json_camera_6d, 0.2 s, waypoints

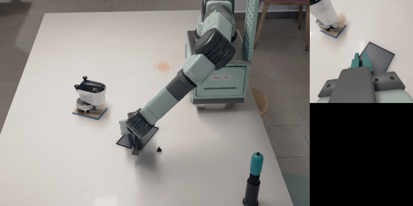R -88 87 1721, -19 10 98, 97 -15 20, 12. Camera 1091, -1 -82 -57
{"arm": {"position": [-0.088, 0.087, 1.721], "rotation": [-0.168, -0.983, 0.072, 0.968, -0.151, 0.200], "gripper": 0.012}}

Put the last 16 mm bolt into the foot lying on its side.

{"arm": {"position": [-0.087, 0.089, 1.723], "rotation": [-0.168, -0.983, 0.072, 0.968, -0.150, 0.200], "gripper": 0.012}}
